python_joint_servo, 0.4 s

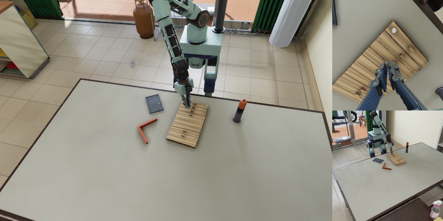R joints 39 47 41 122 -55 23 -10, 461 14 83, 11 16 -98, -79 61 1, 6. Torso joints 397. Base. Camera 1201 131 1025, -57 -20 -80, -23 97 -8
arm.servo_j([0.687, 0.821, 0.718, 2.133, -0.960, 0.398, -0.182])
arm.gripper.move(0.006)
torso.move(0.397)
base.move(0.000, 0.000, 0.000)

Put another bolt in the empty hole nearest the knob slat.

arm.servo_j([0.246, 0.915, 0.636, 1.811, -0.790, 0.787, 0.189])
arm.gripper.move(0.000)
